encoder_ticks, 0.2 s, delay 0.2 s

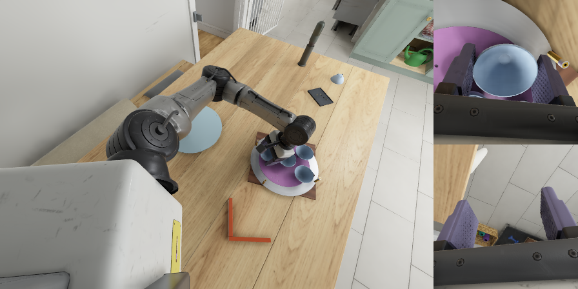R joints 33 100 -42 130 -81 72 125, 316 -426 161, 0 17 -99, 100 -5 -1, 76. L joints 44 61 -57 114 81 -105 -123, 384 339 44, -32 3 -95, -14 99 8, 66. Torso joints 493. Base. Camera 165 66 625, 4 50 -87, 100 -8 0
2421,3189,1566,3531,1125,2869,3470,76,2551,2742,1401,3342,2966,855,644,66,493,0,0,2048

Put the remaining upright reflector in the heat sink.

2421,3188,1567,3531,1125,2871,3469,76,2525,2776,1417,3382,2938,926,641,55,493,0,0,2048
